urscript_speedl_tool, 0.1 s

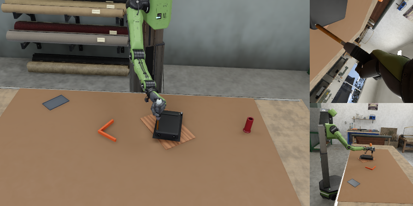R 40 962 1184, -34 6 -94, 94 4 -34, 0, tips 35 64 103, 20 38 68, 5 36 67, -10 34 61. Base. Camera 1953, 3 60 80, 100 -4 0

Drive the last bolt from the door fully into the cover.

speedl(in_tool([0.004, -0.010, 0.004, 0.00, 0.00, 0.00]), a=5)
rq_move(255)
set_thumb([0.000, 0.000, 0.000])
set_index([0.000, 0.000, 0.000])
set_middle([0.000, 0.000, 0.000])
set_ring([0.000, 0.000, 0.000])
set_base([0.000, 0.000, 0.00])
